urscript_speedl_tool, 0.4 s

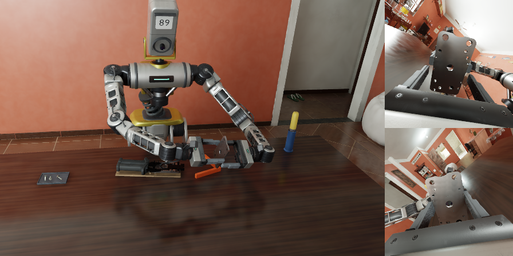R 136 642 1114, 95 12 28, 19 48 -85, 75. L 152 663 1131, -95 -12 -29, -20 -49 85, 92. Base. Camera 823, 2 44 90, 100 -5 0

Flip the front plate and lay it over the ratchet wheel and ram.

speedl(in_tool([-0.021, 0.000, -0.090, -0.22, -0.41, -0.09]), a=5) # right
rq_move(105) # right
speedl(in_tool([0.000, 0.000, -0.082, 0.00, 0.00, 0.00]), a=5) # left
rq_move(42) # left
set_base([0.000, 0.000, 0.000])
